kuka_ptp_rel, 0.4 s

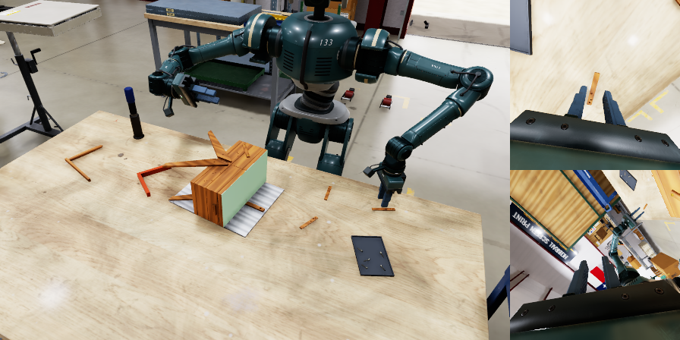R joints 52 63 -49 94 -19 66 38, 460 -185 367, 0 100 -1, -50 -1 -86, 26. L joints 93 80 -128 117 -108 59 -23, 321 376 47, 0 0 -100, -90 -43 -1, 30. Torso joints 409. Base. Camera 1320 350 860, -72 -33 -61, -42 91 1

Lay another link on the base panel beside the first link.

R: PTP_REL {A1 0.23, A2 0.08, A3 0.06, A4 0.13, A5 0.02, A6 -0.05, A7 0.30}
L: PTP_REL {A1 -3.14, A2 -2.81, A3 -0.97, A4 -3.13, A5 -1.12, A6 -4.14, A7 0.19}
SET_torso({t1 -2.1})
